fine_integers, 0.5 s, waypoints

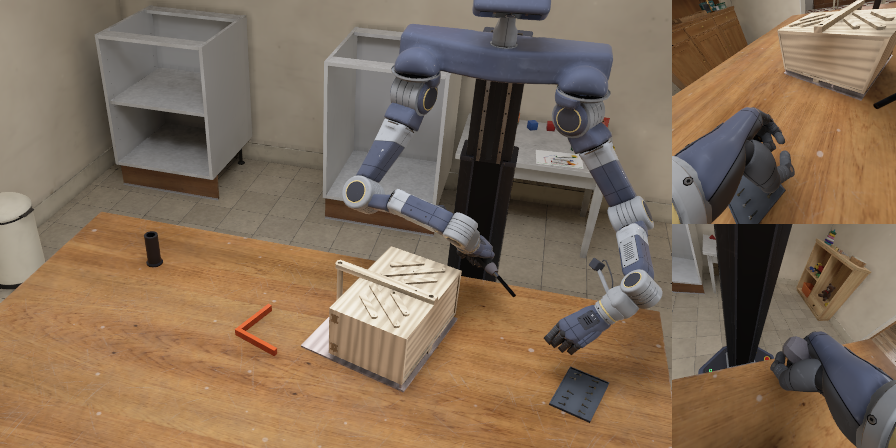R 216 -5 93, -20 -21 -96, -77 63 3, 0, tips 35 63 103, 20 37 68, 5 36 68, -9 33 64, -22 31 61. L 459 243 86, -30 -30 -91, -71 70 0, 4, tips 17 -33 106, 18 -61 108, 6 -43 74, -10 -41 66, -21 -39 59. Base. Camera 1864 80 1230, -81 -23 -53, -28 96 2
21644,-526,9300,12308,-25837,1463,0,3531,6344,10290,2043,3734,6814,543,3600,6807,-943,3258,6359,-2212,3096,6088,45921,24320,8613,10521,-25205,2319,372,1712,-3341,10606,1798,-6092,10765,636,-4335,7373,-965,-4059,6574,-2116,-3932,5935,0,0,0

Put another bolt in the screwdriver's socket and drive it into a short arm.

21489,-395,9000,12522,-25876,1396,0,3409,6435,10223,2043,4434,5914,643,4400,5907,-1094,4272,5269,-2296,4125,4625,45910,24310,8622,10521,-25205,2318,388,1712,-3322,10610,1765,-6073,10750,606,-4328,7364,-965,-4060,6580,-2103,-3933,5945,2,-4,1
